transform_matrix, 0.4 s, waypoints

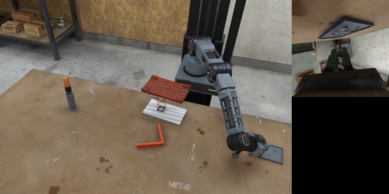R 526 397 67, -53 68 -50, -79 -61 0, 14. Base. Camera 1387 123 979, -72 -24 -65, -32 95 0
matrix: 0.305 -0.792 -0.529 0.526 -0.398 -0.611 0.684 0.397 -0.865 0.002 -0.501 0.067; gripper: 0.014
base: 0.000 0.000 0.000

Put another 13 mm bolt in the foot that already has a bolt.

matrix: 0.319 -0.783 -0.534 0.520 -0.403 -0.622 0.672 0.411 -0.858 0.000 -0.514 0.040
